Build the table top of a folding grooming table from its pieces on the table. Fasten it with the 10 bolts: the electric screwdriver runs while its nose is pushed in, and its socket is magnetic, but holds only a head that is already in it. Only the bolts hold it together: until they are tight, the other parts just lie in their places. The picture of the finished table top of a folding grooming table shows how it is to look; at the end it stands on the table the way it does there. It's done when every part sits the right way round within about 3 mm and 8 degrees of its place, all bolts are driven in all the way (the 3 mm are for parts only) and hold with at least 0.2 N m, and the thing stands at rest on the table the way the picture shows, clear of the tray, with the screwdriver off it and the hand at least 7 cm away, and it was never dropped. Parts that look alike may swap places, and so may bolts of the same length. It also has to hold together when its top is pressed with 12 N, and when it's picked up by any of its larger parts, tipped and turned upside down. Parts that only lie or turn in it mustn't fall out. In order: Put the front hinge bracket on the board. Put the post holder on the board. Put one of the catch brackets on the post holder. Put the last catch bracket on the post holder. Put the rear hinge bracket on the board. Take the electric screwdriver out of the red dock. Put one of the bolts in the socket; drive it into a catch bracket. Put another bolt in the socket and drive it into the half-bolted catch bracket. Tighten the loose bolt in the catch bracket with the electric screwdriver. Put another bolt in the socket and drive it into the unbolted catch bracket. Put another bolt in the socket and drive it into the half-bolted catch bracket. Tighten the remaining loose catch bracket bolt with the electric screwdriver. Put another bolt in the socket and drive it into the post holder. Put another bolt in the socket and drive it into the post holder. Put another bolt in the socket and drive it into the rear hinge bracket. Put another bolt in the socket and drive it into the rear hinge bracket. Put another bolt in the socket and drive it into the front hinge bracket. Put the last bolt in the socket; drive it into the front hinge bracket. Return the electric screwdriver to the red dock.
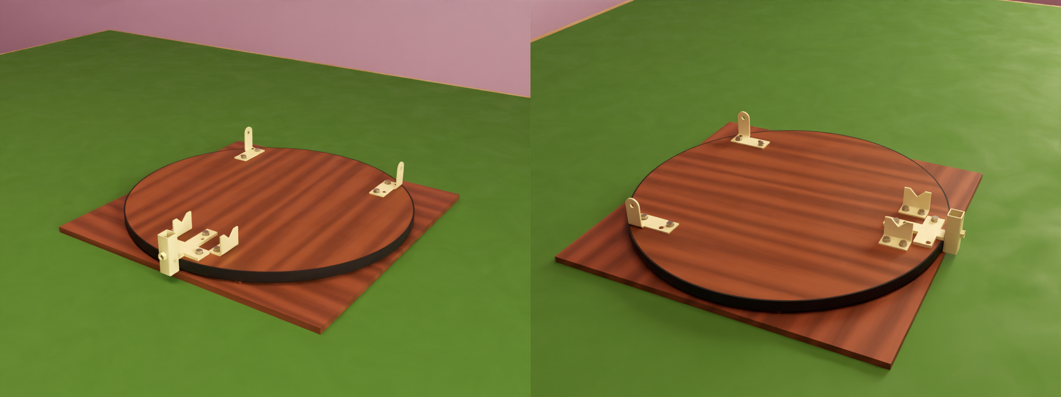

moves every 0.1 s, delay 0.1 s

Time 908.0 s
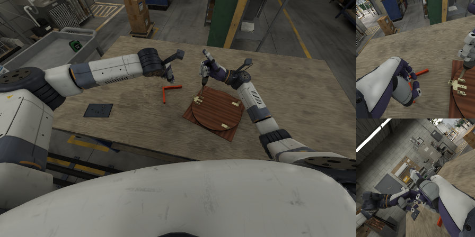C560 R525591366409490460462484591000t568594579i522537568m506532560r489529558l473537569e597612284 L496607367534594504512500401000t518463606i518443608m507456574r490460566l478461560e406560306

hold
hold
hold
hold
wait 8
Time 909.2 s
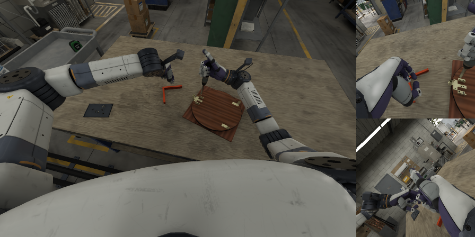C560 R525591366409490460462484591000t568594579i522537568m506532560r489529558l473537569e597612284 L496607367534594504512500401000t518463606i518443608m507456574r490460566l478461560e406560306

hold
hold
hold
hold
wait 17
